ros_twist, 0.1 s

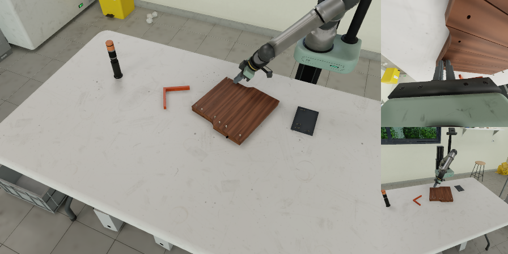R 513 -308 808, 8 -54 -84, 99 15 0, 6. Base. Camera 1635 2 1849, -56 -29 -77, -42 91 -3

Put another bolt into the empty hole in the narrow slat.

twist: {linear: {x: 0.000, y: 0.000, z: 0.000}, angular: {x: 0.00, y: 0.00, z: 0.00}}
gripper: {position: 0.000}
cmd_vel: {linear: {x: 0.000, y: 0.000}, angular: {z: 0.00}}
